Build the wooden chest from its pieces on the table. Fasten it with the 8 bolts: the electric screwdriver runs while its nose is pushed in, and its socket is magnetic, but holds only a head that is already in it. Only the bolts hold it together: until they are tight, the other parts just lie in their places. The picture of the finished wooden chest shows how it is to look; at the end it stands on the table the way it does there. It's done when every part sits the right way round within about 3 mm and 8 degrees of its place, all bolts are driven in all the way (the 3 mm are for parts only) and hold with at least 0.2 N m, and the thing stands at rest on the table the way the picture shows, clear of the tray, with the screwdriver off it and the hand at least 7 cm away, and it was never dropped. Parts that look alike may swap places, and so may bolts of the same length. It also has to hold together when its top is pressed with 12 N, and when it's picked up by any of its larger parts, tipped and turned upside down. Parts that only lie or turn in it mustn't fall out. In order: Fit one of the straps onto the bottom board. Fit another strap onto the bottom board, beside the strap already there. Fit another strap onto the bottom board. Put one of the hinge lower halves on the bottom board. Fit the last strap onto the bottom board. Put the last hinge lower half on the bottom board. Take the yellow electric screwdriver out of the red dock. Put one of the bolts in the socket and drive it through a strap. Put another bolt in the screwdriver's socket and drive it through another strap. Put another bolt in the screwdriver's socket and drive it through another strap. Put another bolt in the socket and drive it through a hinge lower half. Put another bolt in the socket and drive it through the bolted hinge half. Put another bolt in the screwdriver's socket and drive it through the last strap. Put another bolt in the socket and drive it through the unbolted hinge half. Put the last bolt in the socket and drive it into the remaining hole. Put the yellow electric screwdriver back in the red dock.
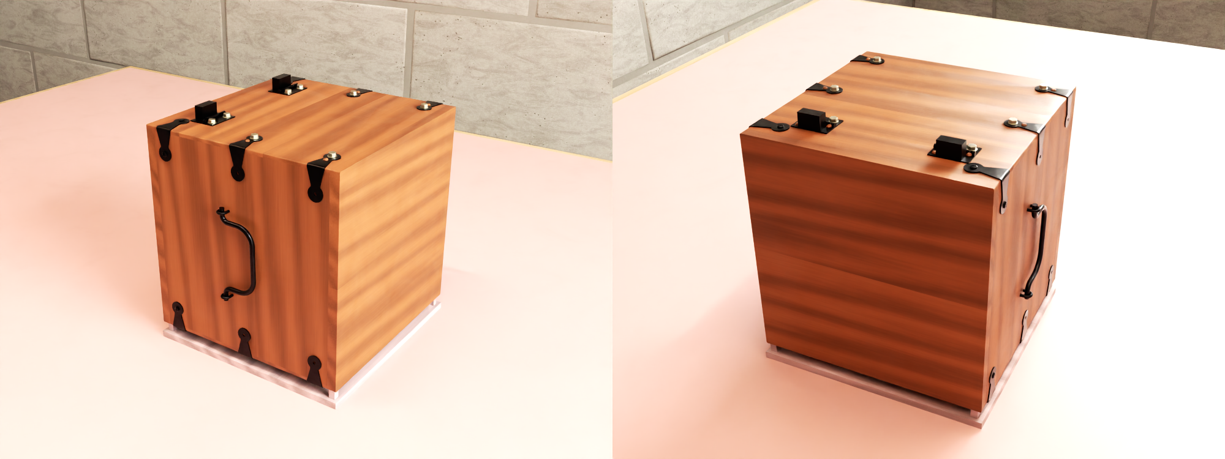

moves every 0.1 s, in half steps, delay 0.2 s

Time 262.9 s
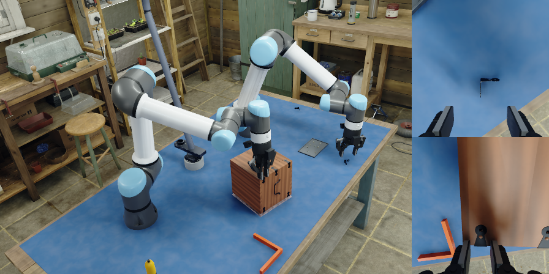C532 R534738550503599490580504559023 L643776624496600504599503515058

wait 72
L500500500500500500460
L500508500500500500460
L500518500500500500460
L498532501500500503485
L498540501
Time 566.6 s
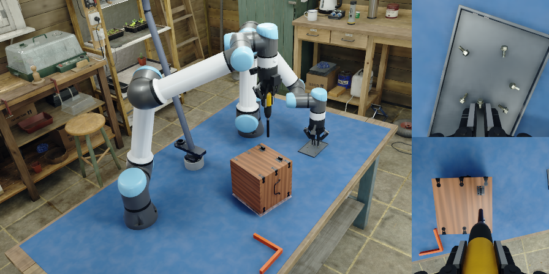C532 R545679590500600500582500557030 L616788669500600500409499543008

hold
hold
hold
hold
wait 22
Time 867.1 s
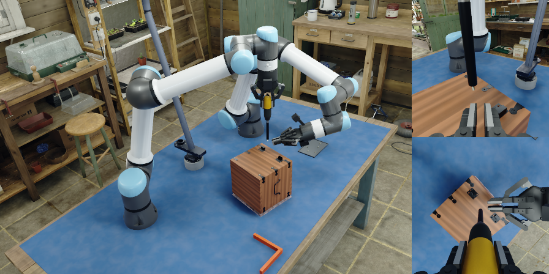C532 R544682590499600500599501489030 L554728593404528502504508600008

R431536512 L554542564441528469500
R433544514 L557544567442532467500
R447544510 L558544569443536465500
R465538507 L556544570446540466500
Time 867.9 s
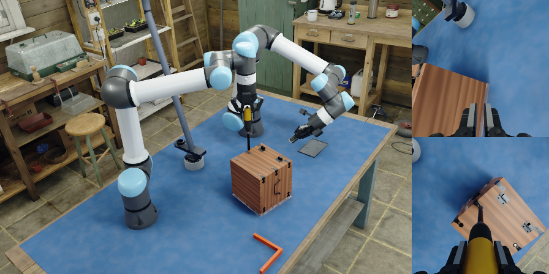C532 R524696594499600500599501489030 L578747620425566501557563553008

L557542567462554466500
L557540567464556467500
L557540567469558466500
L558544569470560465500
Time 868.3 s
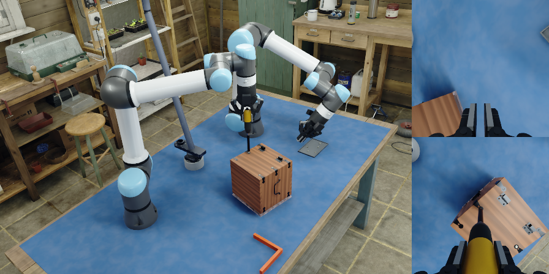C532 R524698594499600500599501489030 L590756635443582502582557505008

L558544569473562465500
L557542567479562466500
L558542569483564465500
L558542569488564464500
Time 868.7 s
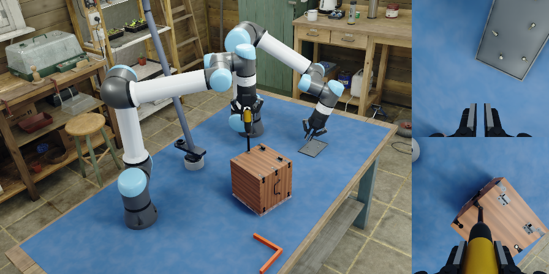C532 R524698594499600500599501489030 L603765649464593501584532457008

L551544564490560467500
L544544554492554470500
L534544542497540477500
L522542526501526484500
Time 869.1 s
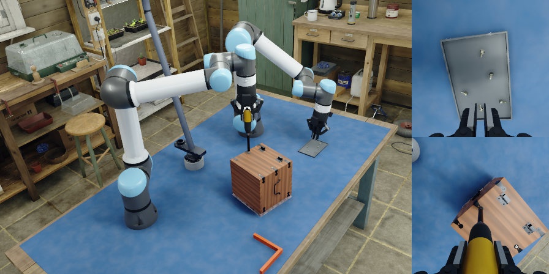C532 R524698594499600500599501489030 L615775664488599501560508420008

L511536514500514490500
L504526505
L500514500
hold
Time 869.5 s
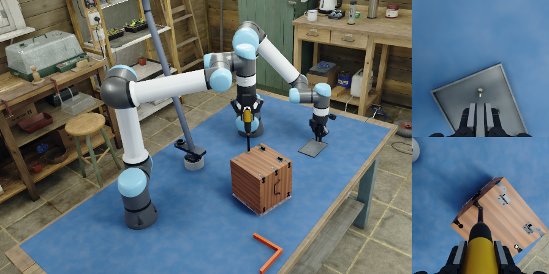C532 R524698594499600500599501489030 L620784670499600500541501409008

hold
hold
hold
hold
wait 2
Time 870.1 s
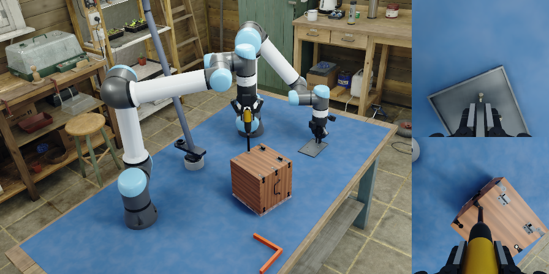C532 R524698594499600500599501489030 L620785670500600500541500409008

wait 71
L500502500500502500500
L500506500500506500500
L500510500
L500510500500502500500
L500510500
L500508500
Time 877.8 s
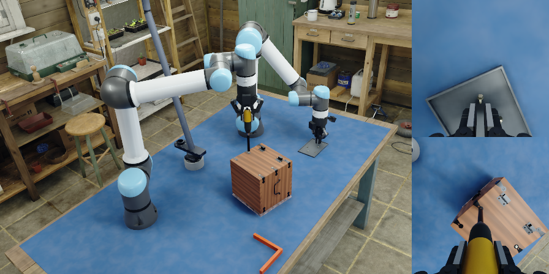C532 R524698594499600500599501489030 L620787670500600500539500408008

hold
L500502500
L500502500
L500502500
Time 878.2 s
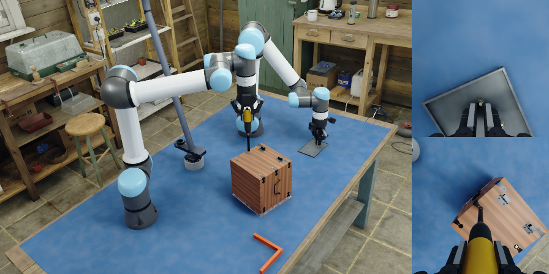C532 R524698594499600500599501489030 L620788670500600500538500408008

hold
hold
hold
hold
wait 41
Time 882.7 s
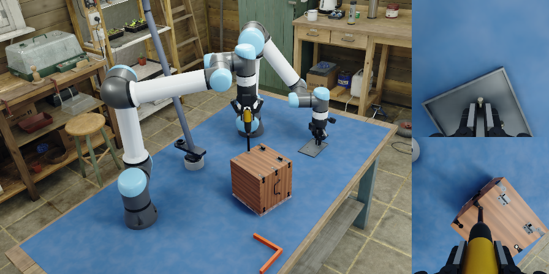C532 R524698594499600500599501489030 L620788670500600500538500408008

hold
hold
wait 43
L500502500500500500495
hold
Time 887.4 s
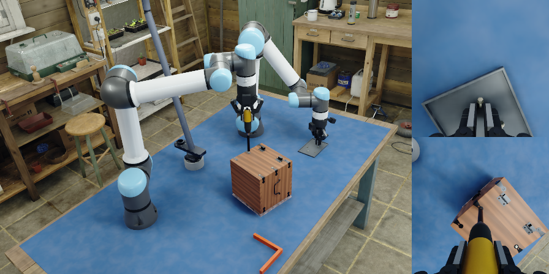C532 R524698594499600500599501489030 L620788670500600500538500408008

hold
hold
hold
hold
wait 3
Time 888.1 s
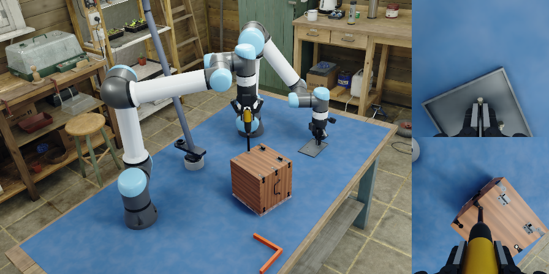C532 R524698594499600500599501489030 L620788670500600500538500408002

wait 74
R501500502
hold
R501502502
hold
R500502500
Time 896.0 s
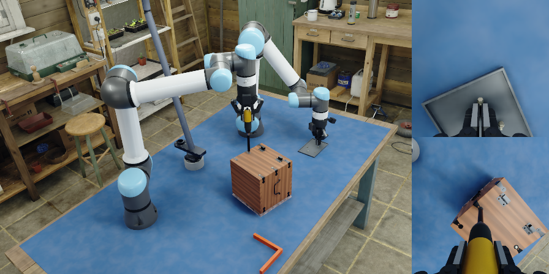C532 R524698594499600500599501489030 L620788670500600500538500408002

hold
R500500500
R500502500
hold
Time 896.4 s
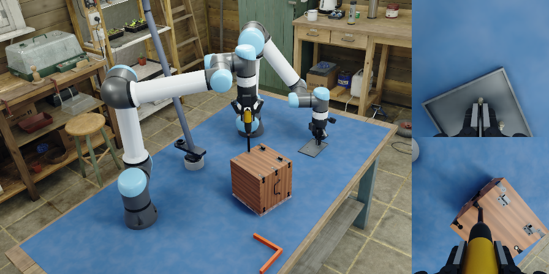C532 R524698594499600500599501489030 L620788670500600500538500408002

R500502500
hold
R500502500
hold
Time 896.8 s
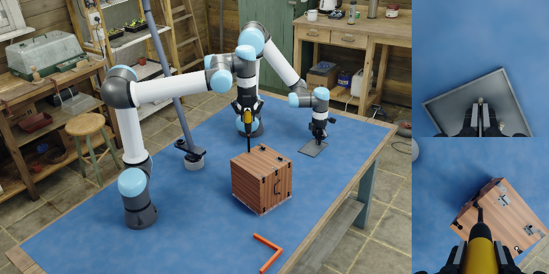C532 R525699594499600500599501489030 L620788670500600500538500408002

hold
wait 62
R500502500
R500508500
R500512500
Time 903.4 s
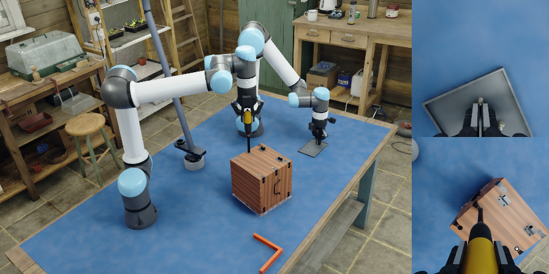C532 R524699594499600500599501489030 L620788670500600500538500408002

R500512500
hold
R500508500
R500510500
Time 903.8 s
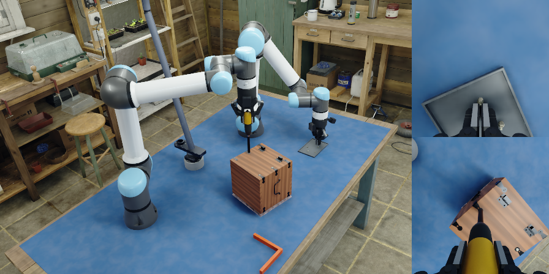C532 R524700594499600500599501489030 L620788670500600500538500408002

R500510500
R500510500
hold
R500510500
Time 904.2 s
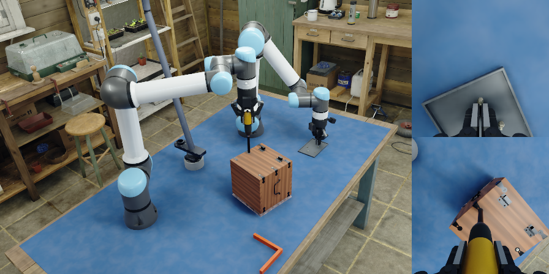C532 R524701594499600500599501489030 L620788670500600500538500408002

hold
R500512500
hold
R500510500
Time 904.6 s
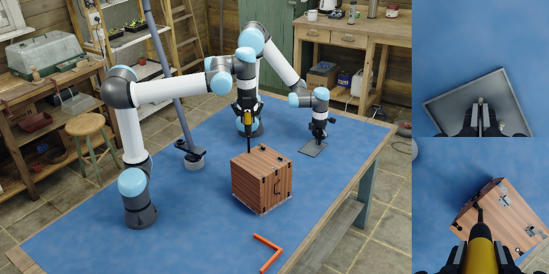C532 R524701594499600500599501489030 L620788670500600500538500408002

hold
R500510500
hold
R500512500
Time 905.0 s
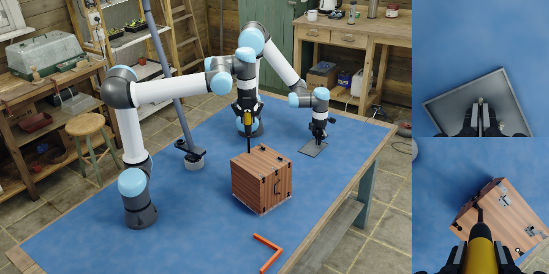C532 R524701594499600500599501489030 L620788670500600500538500408002

hold
hold
hold
hold
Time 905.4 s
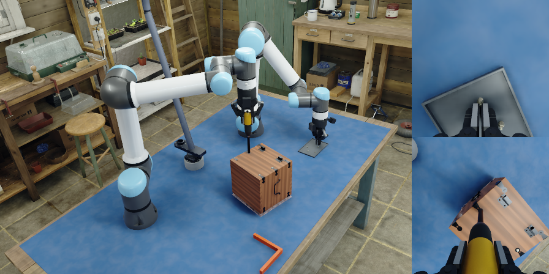C532 R524701594499600500599501489030 L620788670500600500538500408002

hold
hold
hold
R500512500
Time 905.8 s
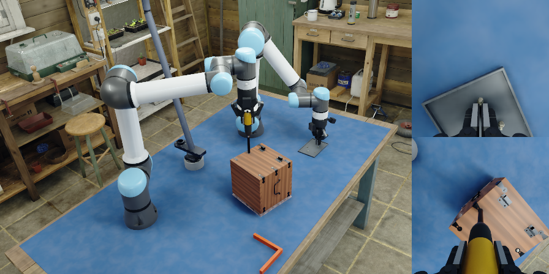C532 R524701594499600500599501489030 L620788670500600500538500408002

hold
hold
hold
R500510500
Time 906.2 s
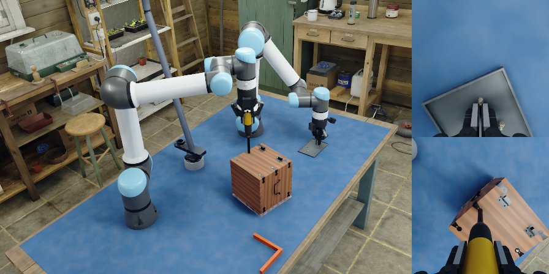C532 R524701594500600500600500490030 L620788670500600500538500408002

hold
R500512500
hold
hold
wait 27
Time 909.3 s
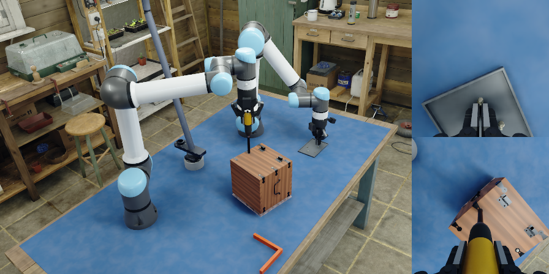C532 R525701594500600500599500489030 L620788670500600500538500408002

hold
hold
hold
hold
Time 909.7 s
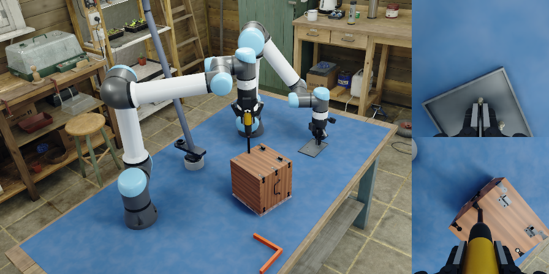C532 R525701594500600500599500489030 L620788670500600500538500408002

hold
hold
hold
hold
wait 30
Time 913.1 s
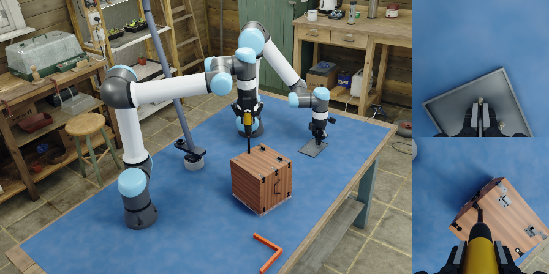C532 R525701594500600500599500489030 L620788670500600500538500408002

hold
hold
hold
hold
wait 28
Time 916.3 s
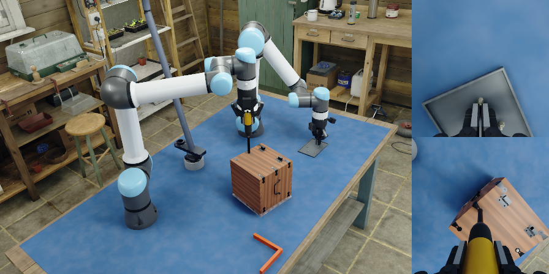C532 R525701594500600500599500489030 L620788670500600500538500408002

hold
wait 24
R498504501 L500496500
R498498501 L498490497501498502500
R498494501 L491476489501490504500
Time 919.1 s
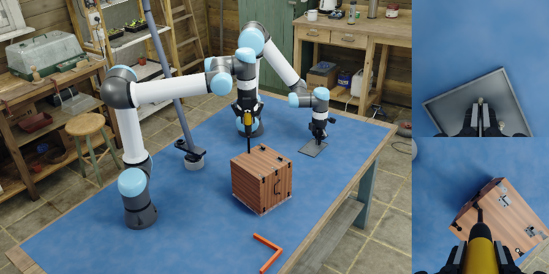C532 R525701594500600500599500489030 L620788670500600500538500408002

R500492500 L483466481500480510500
R500480500 L470458465502466516500
R503468500 L461456452505454524500
R516460498 L451454442509444528500
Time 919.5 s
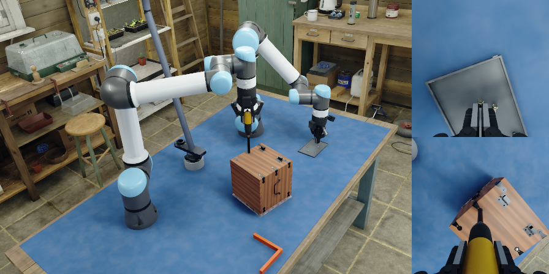C532 R524700594500600500599500489030 L617783667495600501548503413002

R531456494 L446454436512438531500
R548450491 L445452434514436532500
R561450488 L445454434516438533500
R563454487 L443454433521440534500
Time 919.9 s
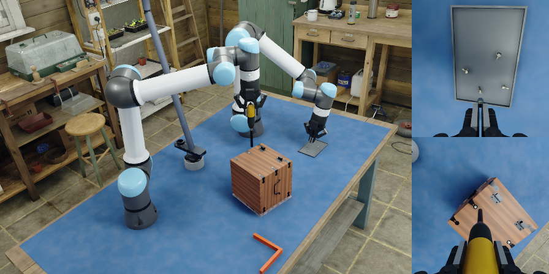C532 R529691593500600500599500489030 L606773654476597502578521441002

R559462488 L443456433527440535500
R541474491 L445456434528442534500
R525486493 L446456436530442532500
R510492497 L443454435536444533500
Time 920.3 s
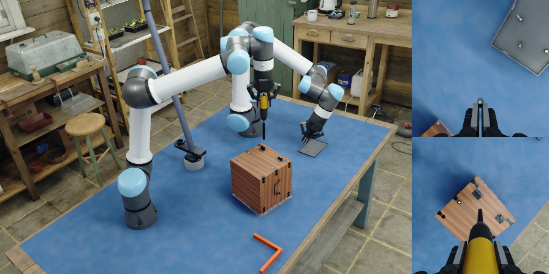C532 R542681591499600500599501489030 L594763640454589503588546486002

L443454435538448534500
R500498500 L443452433541450534500
L443454433544452534500
L443454433547454535500
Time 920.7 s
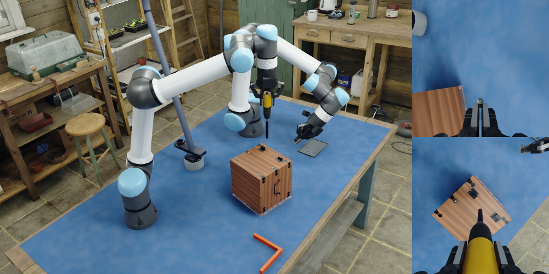C532 R544680590499600500599501489030 L582753626435576503572561534002

L446454433550456532500
L446454433553460533500
L443454433554462534500
L445454431556466533500
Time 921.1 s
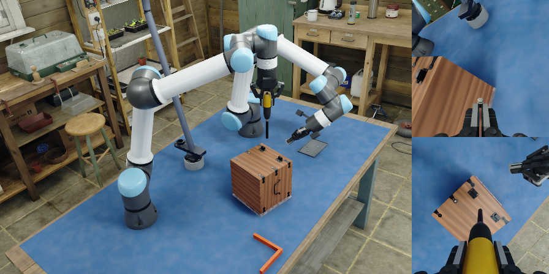C532 R544680590499600500599501489030 L570743612419559503541553574002

L446454433557470532500
L448458439554474531500
L449464446546480528500
L454472460534486522500
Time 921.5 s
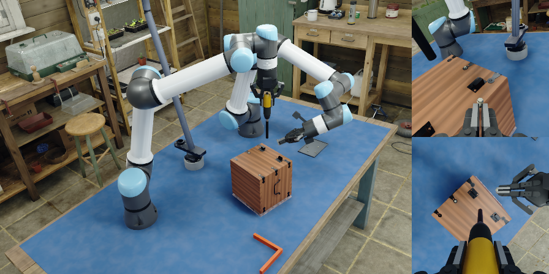C532 R544680590499600500599501489030 L558733598408539503512522597002

L462478474523490513500
L475488487510494507500
L486496495
L494498499
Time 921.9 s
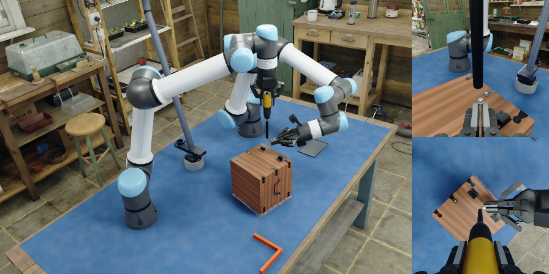C532 R544680590499600500599501489030 L549727590404527502502500600002

hold
hold
hold
hold
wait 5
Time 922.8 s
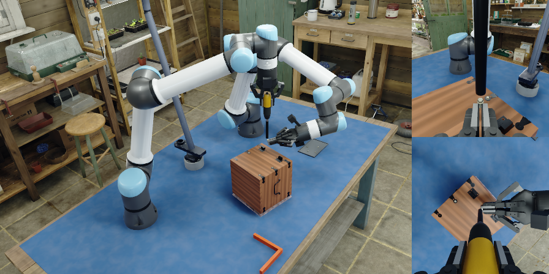C532 R544680590499600500599501489030 L548726590403526501501500600002

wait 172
R501500502500498500500
R503502500500496500500
R503504500500494500500
R503504500500494500500
R502504499500494500500
R502506499500494500500
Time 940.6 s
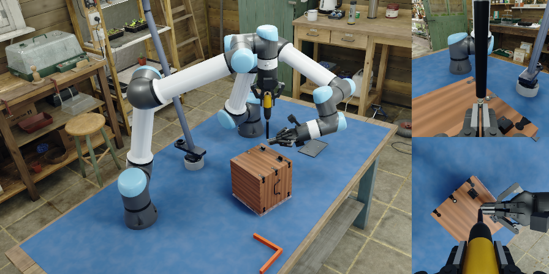C532 R544681590499600500600501492030 L548726590403526501501500600002

R500504500500496500500
R500504500500498500500
R500502500500502500500
R500504500500508500500
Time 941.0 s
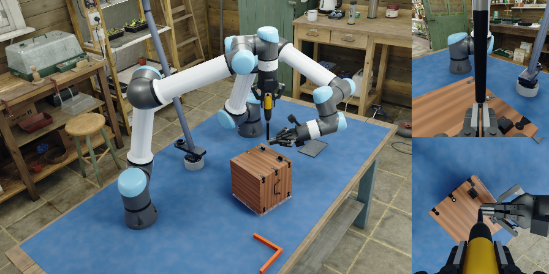C532 R545682590499600500600501496030 L548727590403526501501500600002

R500502500500512500500
R500500500500514500500
R500500500500514500500 L500498500
R500500500500512500500
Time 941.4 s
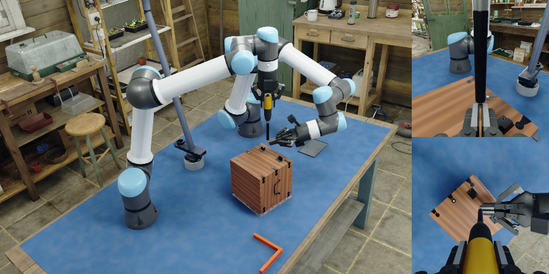C532 R545682590499600500600501491030 L548727590403526501501500600002

R500500500500512500500
R500500500500512500500
R500500500500508500500
hold
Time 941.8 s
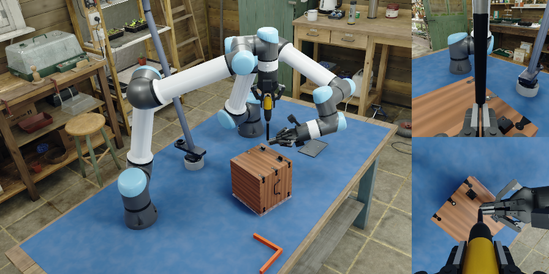C532 R545683590499600500598501481030 L547727590403526501501500600002

hold
hold
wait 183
L500500500500500500514
L500500500500500500503
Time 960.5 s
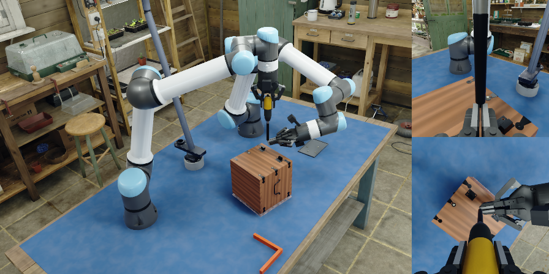C532 R545683590499600500597501478030 L547727590403526501501500600002

hold
hold
hold
hold
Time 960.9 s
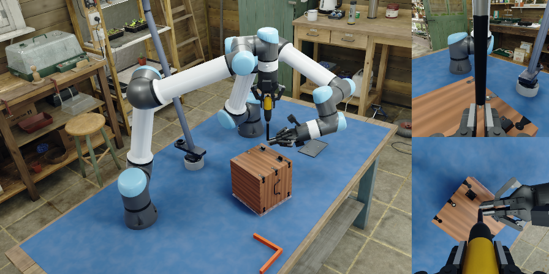C532 R545683590499600500597501478030 L547727590403526501501500600008

L503502500
L507502500
R500496500 L518504504502500499500
R500494500 L531504514505498494500
R497496502 L543506530512496486500
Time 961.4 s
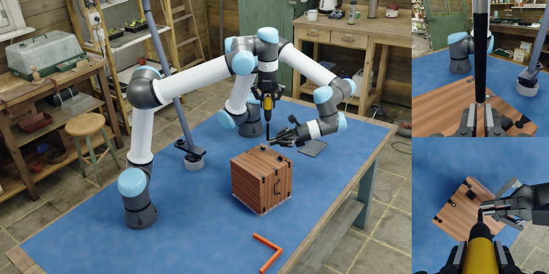C532 R545683590499600500597501478030 L548727590403526501501500600008

R492502509 L553506550519494478500
R485512517 L561508567524490469500
R477526525 L564510580528486464500
R470538533 L563514585530484460500
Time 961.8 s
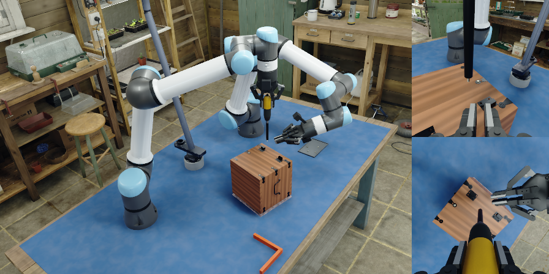C532 R544683591499600500597501478030 L557728597406535501498491600008

R470544533500500497500 L564520587530482460500
R477544525 L564526587528480458500
R485536517 L563534585528478458500
R492526509 L562540584526476458500
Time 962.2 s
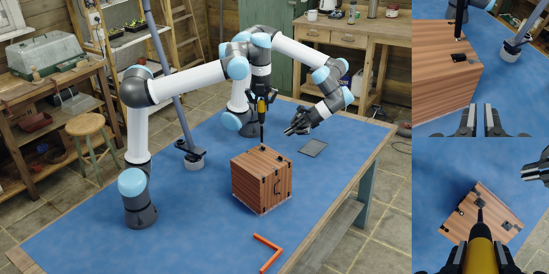C532 R538691597500600500597500478030 L571731614419558500481474595008

R497516502 L562546581523474457500
L558552576521474459500
R500502500 L557562575520472457500
L552570568517470457500
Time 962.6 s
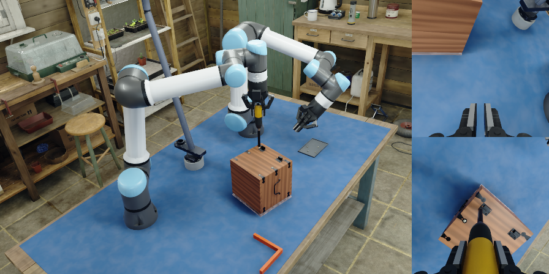C532 R536697600500600500597500478030 L585740632439579499455466583008

L550578565516468458500
L544584557513468457500
L537590552510466457500
L530592542507468460500
